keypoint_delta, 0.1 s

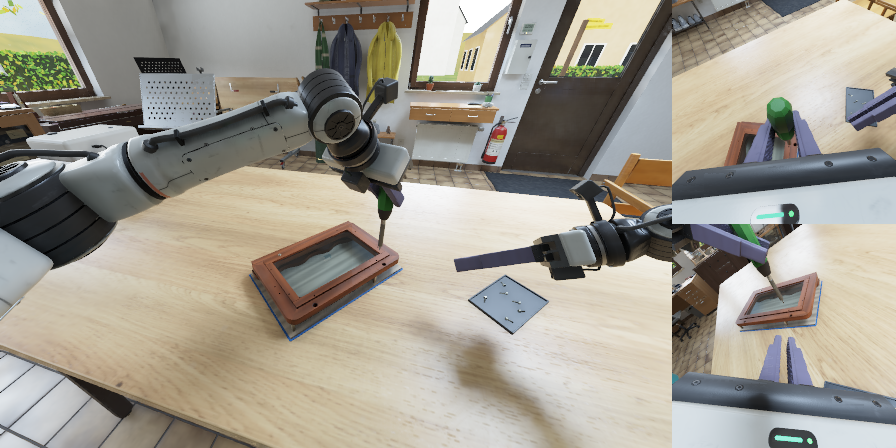R 243 317 342, -80 51 31, 58 53 62, 11. L 109 222 439, 45 71 54, 77 0 -64, 30. Base. Camera 437, 0 55 84, 100 0 0

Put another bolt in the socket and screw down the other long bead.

R508488510521533501530540481 L497515503477500519523500481 B500500500
